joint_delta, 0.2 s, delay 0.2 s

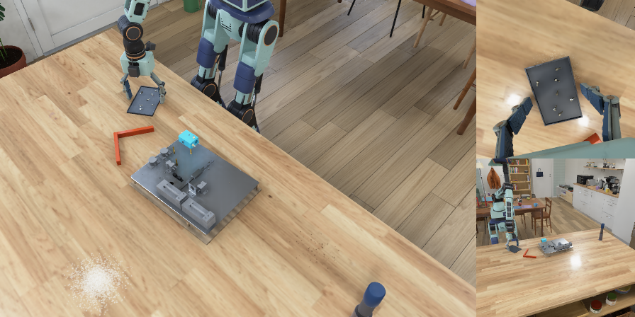R joints -23 60 -17 99 34 27 -52, 516 82 778, 0 0 -100, -58 82 0, 113. Torso joints 429. Base. Camera 1067 1146 1765, -45 -48 -75, -72 69 0

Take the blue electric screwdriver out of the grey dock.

R497491497505497505502500 B500500500
